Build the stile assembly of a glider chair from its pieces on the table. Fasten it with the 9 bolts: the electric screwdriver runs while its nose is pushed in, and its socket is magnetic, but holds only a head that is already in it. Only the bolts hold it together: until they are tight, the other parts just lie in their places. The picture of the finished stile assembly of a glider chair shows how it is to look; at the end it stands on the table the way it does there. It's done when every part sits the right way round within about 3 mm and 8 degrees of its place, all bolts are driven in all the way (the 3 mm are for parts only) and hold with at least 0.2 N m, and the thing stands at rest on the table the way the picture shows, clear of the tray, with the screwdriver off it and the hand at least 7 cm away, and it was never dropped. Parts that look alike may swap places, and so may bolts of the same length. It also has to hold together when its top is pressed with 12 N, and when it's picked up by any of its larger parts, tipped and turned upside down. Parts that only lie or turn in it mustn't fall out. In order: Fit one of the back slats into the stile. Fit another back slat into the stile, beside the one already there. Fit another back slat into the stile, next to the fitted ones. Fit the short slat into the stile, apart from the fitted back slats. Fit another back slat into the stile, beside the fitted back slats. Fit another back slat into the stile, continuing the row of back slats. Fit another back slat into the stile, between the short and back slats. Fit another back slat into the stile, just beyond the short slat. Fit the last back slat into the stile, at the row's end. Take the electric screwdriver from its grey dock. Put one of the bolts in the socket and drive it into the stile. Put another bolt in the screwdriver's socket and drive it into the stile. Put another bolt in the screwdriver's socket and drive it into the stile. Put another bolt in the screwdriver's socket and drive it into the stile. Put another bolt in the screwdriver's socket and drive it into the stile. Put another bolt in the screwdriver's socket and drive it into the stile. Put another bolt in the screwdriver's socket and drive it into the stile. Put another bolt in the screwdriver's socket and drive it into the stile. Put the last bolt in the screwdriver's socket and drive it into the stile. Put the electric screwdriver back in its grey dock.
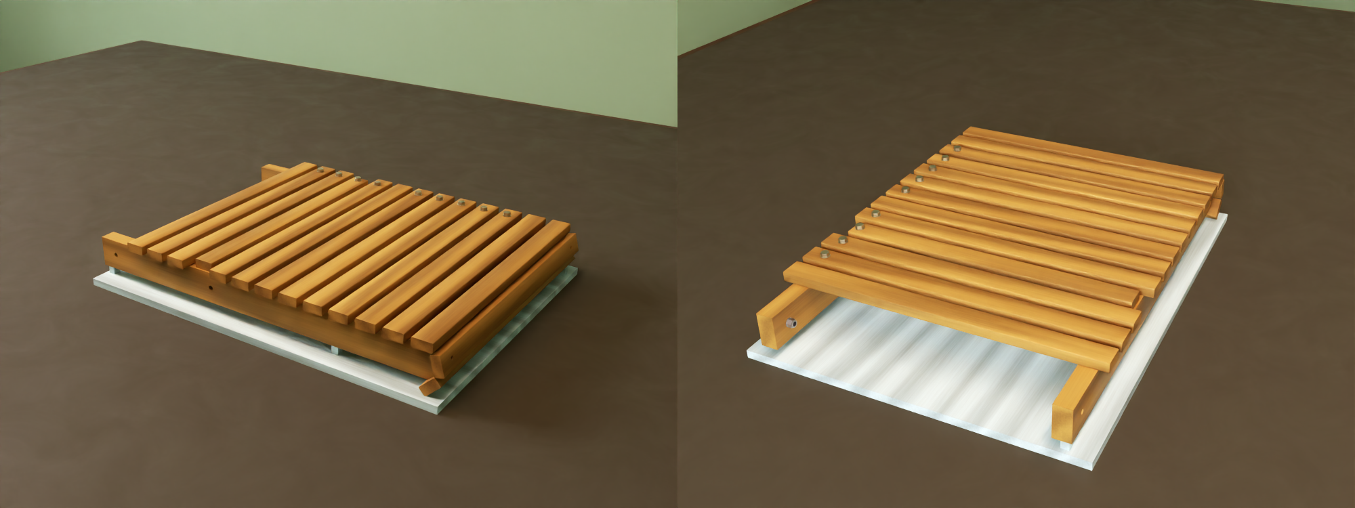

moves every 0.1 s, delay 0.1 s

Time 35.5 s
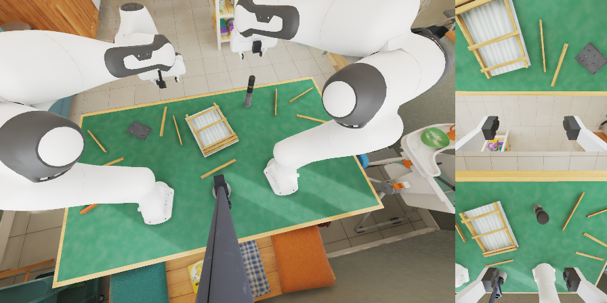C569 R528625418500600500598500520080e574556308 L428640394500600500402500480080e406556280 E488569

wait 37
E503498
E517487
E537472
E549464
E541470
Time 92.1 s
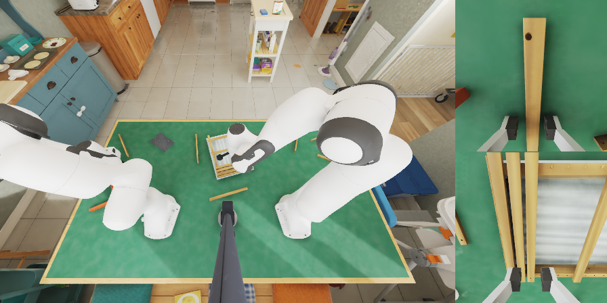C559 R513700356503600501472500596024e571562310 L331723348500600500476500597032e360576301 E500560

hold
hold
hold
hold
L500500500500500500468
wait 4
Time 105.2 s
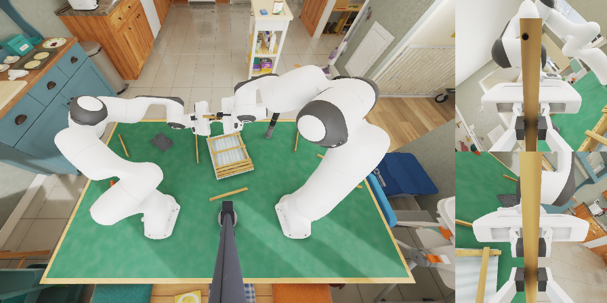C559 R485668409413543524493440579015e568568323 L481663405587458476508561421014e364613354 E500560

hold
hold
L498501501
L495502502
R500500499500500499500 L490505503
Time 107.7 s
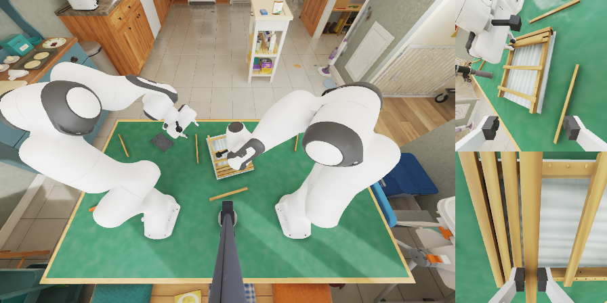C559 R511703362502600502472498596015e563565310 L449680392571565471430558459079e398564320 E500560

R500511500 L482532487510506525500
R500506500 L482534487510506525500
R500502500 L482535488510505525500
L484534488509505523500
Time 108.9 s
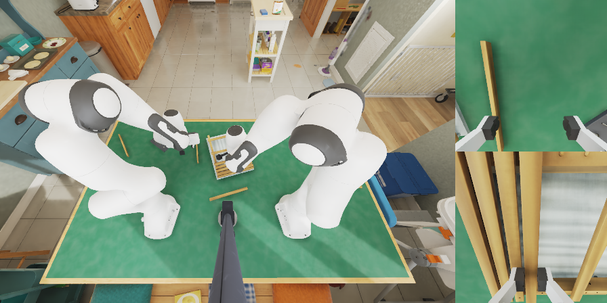C559 R511709361503600501473499596015e558567312 L432710381502599490401500484079e405566326 E500560

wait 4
R500501500
R500503500
R500504500
R500504500
R500503500
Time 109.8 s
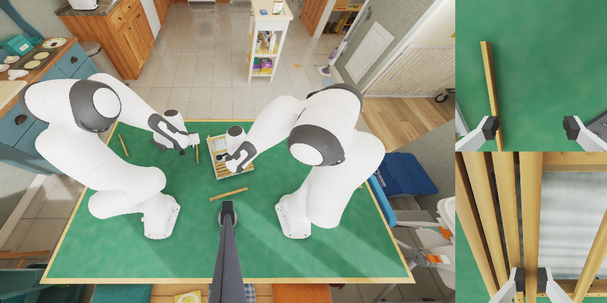C559 R511710361503600501472500596015e557568312 L432710381502599490401500484079e405566326 E500560

R500503500
hold
R500501500
hold
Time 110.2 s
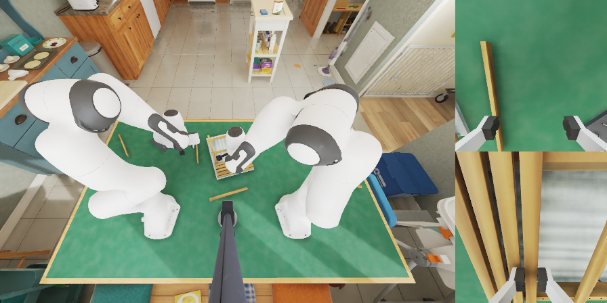C559 R511711361503600501473499596015e556569313 L432710381502599490401500484079e405566326 E500560

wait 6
R500500500500500500514
R500500500500500500509
hold
hold
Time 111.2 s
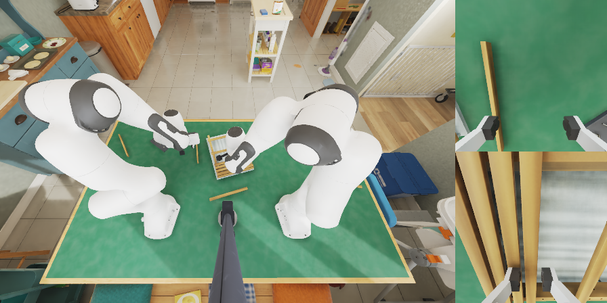C559 R511711361503600501473499596029e556569313 L432710381502599490401500484079e405566326 E500560

hold
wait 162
L501500501500500500460
R500497500 L503500505500500500460
R500493500 L505502512501500500460
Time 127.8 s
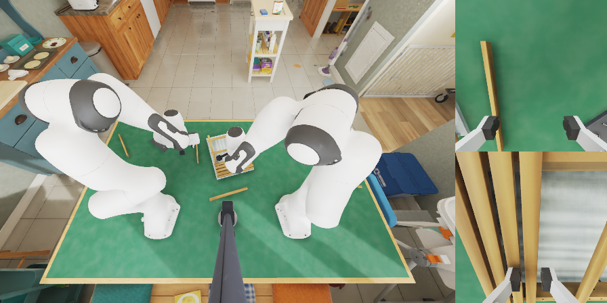C559 R511711361503600501473499596024e556569313 L432710381502599490401500484074e405566326 E500560

R500487500 L508503521503500500466
R501483500 L511504529503500500500
R500481500 L513505533504500500500
R500482500 L513506534504500500500
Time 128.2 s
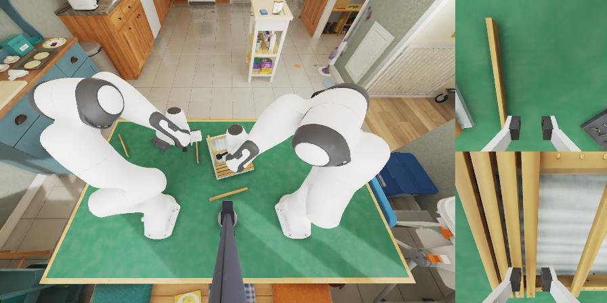C559 R511706361503600502472499596024e560566311 L436711389502600493401500484025e404569332 E500560

R500486500 L513505535504500500500
R500491501 L513505535504500500500e500515520
L512506530504499500500
L510508524504499500500
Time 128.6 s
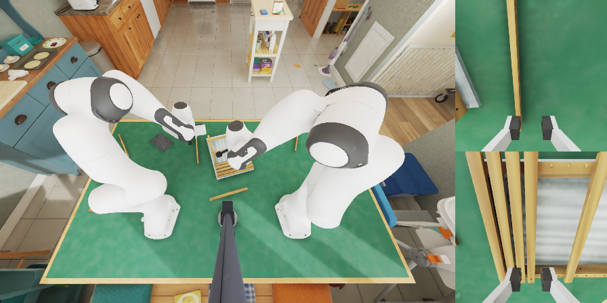C559 R512701361503600501473499596024e566564309 L441714404501600498401501484025e404575341 E500560

L507511515
L503513507
L501512502
L500509501
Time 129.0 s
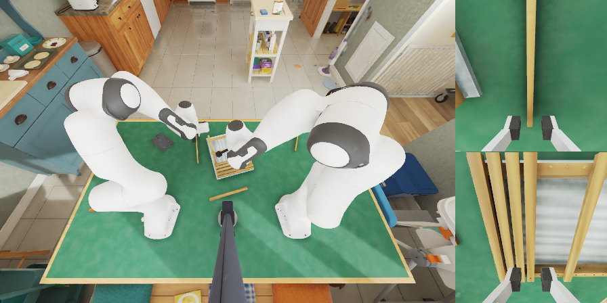C559 R511700361503600501473499596024e566564308 L444718411501600500401501483025e406580348 E500560

L501506500
L500503501501500500500
hold
hold
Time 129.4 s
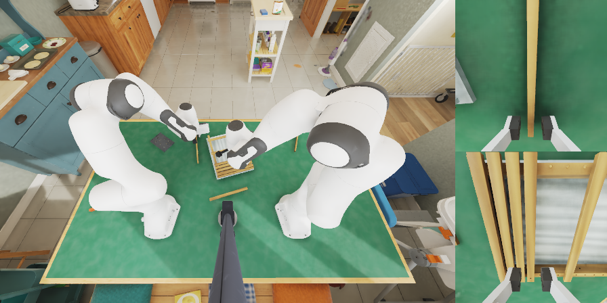C559 R511700361503600501473499596024e566564308 L444721411501600501401501483025e406582350 E500560

hold
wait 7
L500500500500500500474
hold
hold
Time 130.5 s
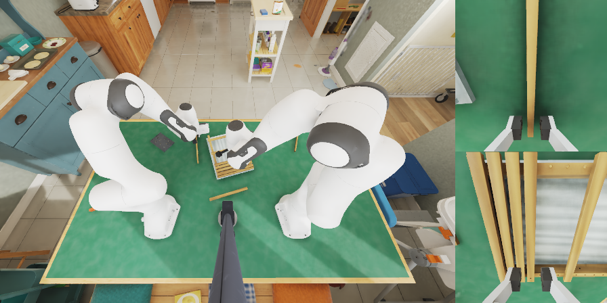C559 R511700361503600501473499596024e566564308 L444721411501600502401502483014e406582350 E500560

hold
hold
L500497499
L500493499
L500486500
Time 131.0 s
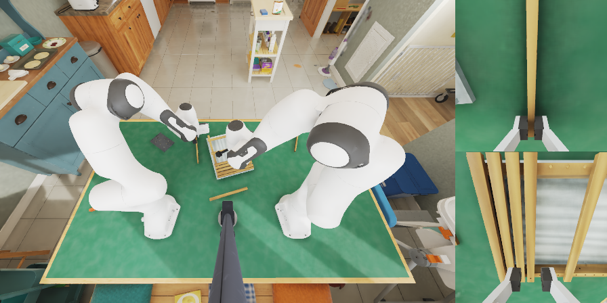C559 R511700361503600501473499596024e566564308 L444721411501600502401502483007e406582349 E500560

L500478501
L500469501499497499500
L501462500499494498500
L501455500498490498500
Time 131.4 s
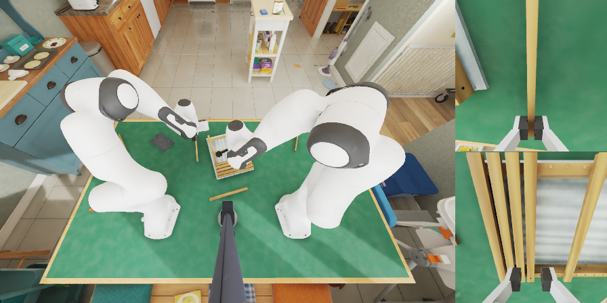C559 R511700361503600501473499596024e566564308 L444712411502600502402502482007e406576343 E500560

L501450499498486497500
L501447499498484496500
L501446499497483496500
L503447498496481496500
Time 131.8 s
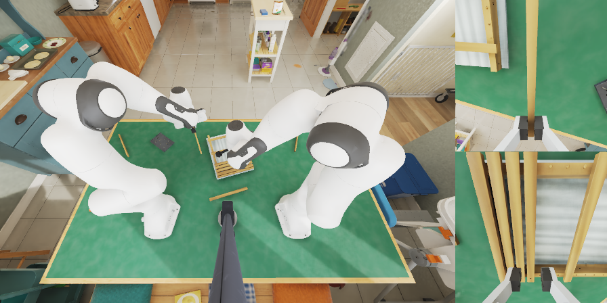C559 R511700361503600501473499596024e566564308 L445694411505600501406505466007e408566327 E500560

L505447497495480495500
L507449495495479494500
L509451493494478493500
L511458491493477493500
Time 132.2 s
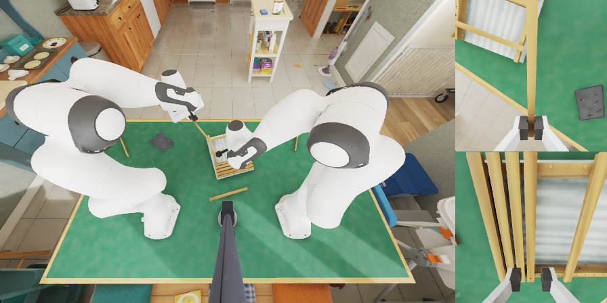C559 R511700361503600501473499596024e566564308 L447669410513599499422510438007e417560310 E500560

L512464490492476492500
L514473489491476492500e512500481
L514481489490476492500
L514490489489477491500
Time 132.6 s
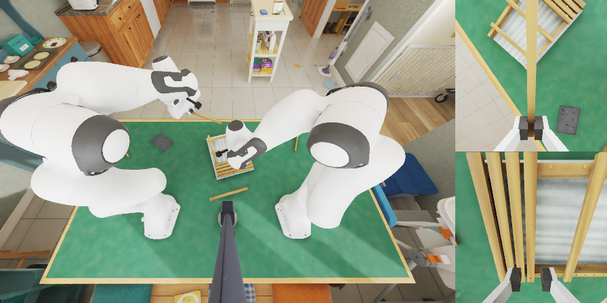C559 R511700361503600501473499596024e566564308 L451655406523597496446509416007e423559298 E500560

L514494489488477491500
L515497488488477491500
L515498488487478491500
L514499488486479490500
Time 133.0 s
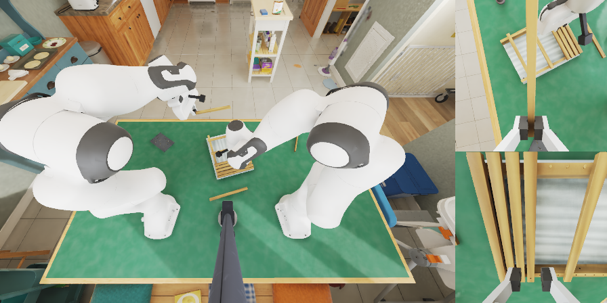C559 R511700361503600501473499596024e566564308 L457651401537592491480499402007e425559294 E500560

L514499488485480490500
L514499488485481490500
L514500488484481490500
L513500488482482490500
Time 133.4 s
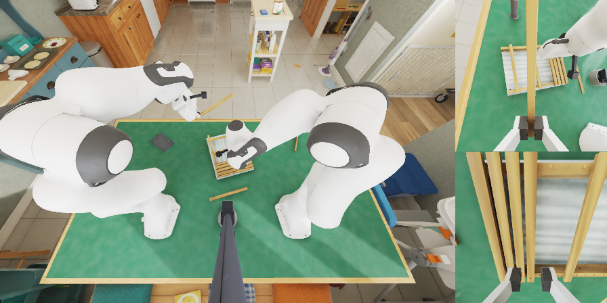C559 R511700361503600501473499596024e566564308 L464650395555583486513476404007e425559293 E500560

L513499489482483490500
L512499490481484490500
L512500490480485490500
L511503490479486490500
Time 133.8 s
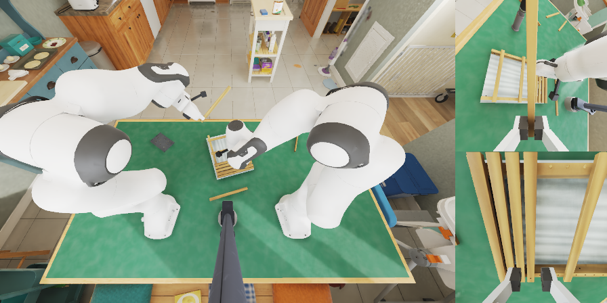C559 R511700361503600501473499596024e566564308 L470650391570569482531448420007e424559293 E500560

L511507491479487490500
R499497502500499500500 L509516492479488490500
R498493505501497501503 L508525493479489490500
R495484510502493502500 L506531494481491490500
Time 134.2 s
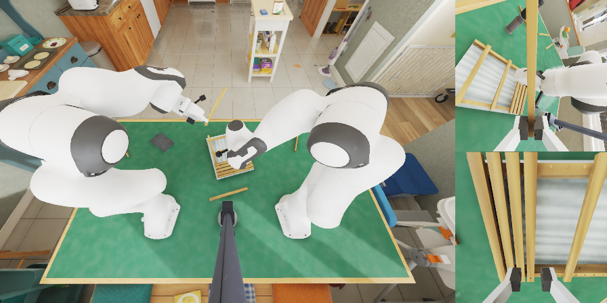C559 R511700361503600501472499596024e566563308 L474653387582552478535422448007e421559299 E500560

R493476516502490503500 L504532496484493492500
R489467522503486504500 L501527498488495495500
R486462526504483504500 L500520499492497497500
R484459529506482504500 L500511500496498498500
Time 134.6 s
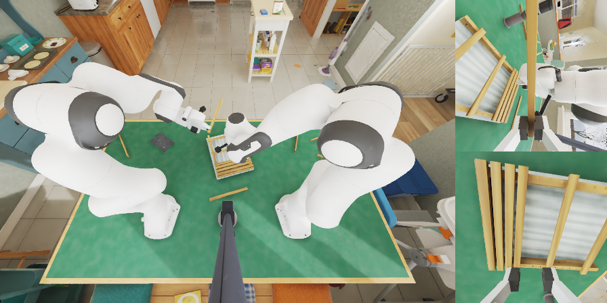C559 R509692366499600504461496592027e572562307 L476665385590537476530409471007e413561315 E500560

R484459531506481505500
R483460533507480505500 L500500500
R483461535508479504500
R482463536508478504500
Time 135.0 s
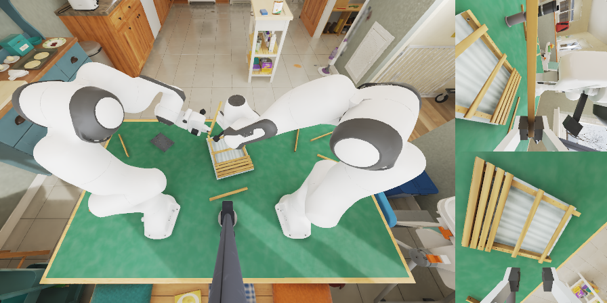C559 R501673381489599512435484574027e577560306 L476669385591533477528407477007e411562318 E500560

R482465537509478504500
R481471537510478504500
R481478537510479504500
R483489532509483503500
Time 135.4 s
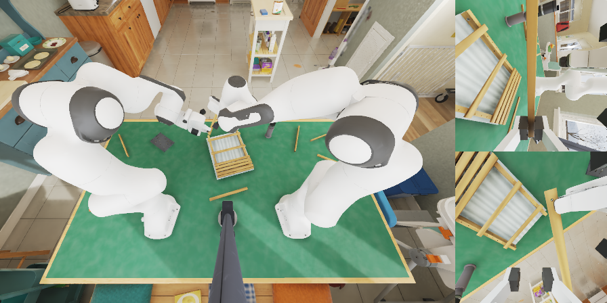C559 R494660394480596518417473549027e575561308 L476669385591534477528407476007e412562318 E500560

R485498525507488502500
R489506517505493501500
R493509510
R496508504
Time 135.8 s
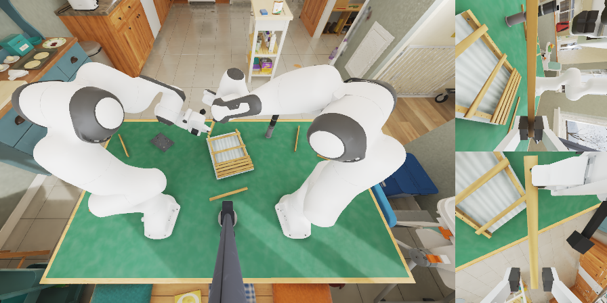C559 R487656408471593523409466524027e568564312 L476669385591534477528407476007e412562318 E500560

hold
R501501500500500500500
hold
R500500500
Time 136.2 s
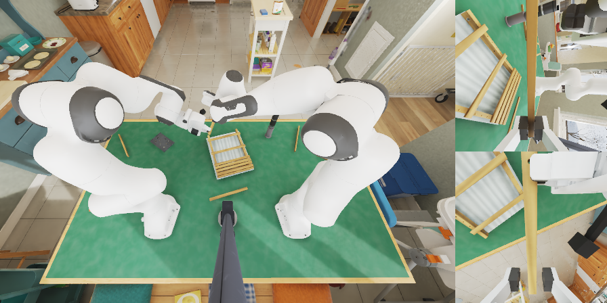C559 R486658409471593524409466524027e566565313 L476669385591534477528407476007e411562318 E500560

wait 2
R500501500
R499504501
R498507502501499500500
R496511503e489504502
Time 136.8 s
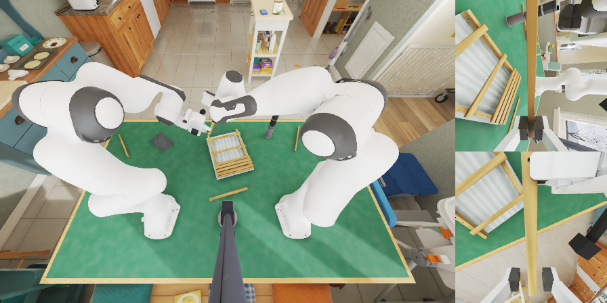C559 R486659409471593524409466524027e566565313 L476669385591534477528407476007e411562318 E500560

R496512503501499500500
R496510501
R498504502
R499503501
